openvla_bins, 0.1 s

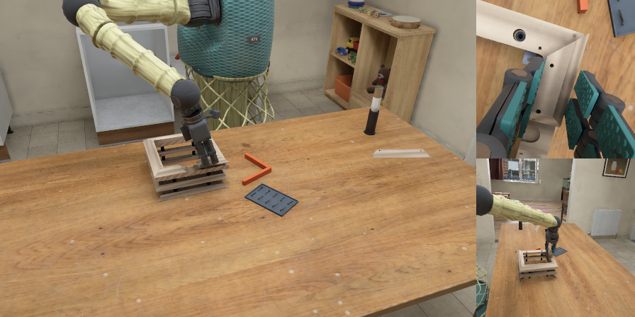R -97 -5 1281, 23 77 60, 35 51 -79, 32. Base. Camera 816, 1 -84 -54

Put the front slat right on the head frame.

128 130 129 128 128 128 68 128 128 128
